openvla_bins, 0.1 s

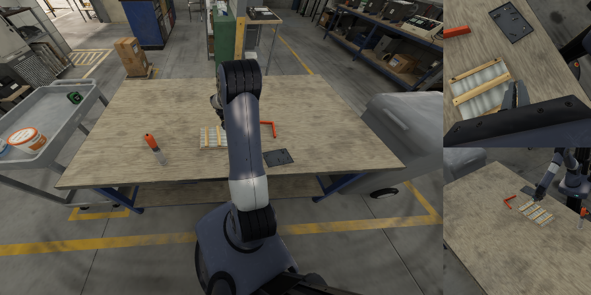R 88 -55 799, 45 72 54, -15 65 -74, 6. Base. Camera 688, 0 -60 -80

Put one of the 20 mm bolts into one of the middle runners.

118 129 131 139 130 120 0 128 128 128
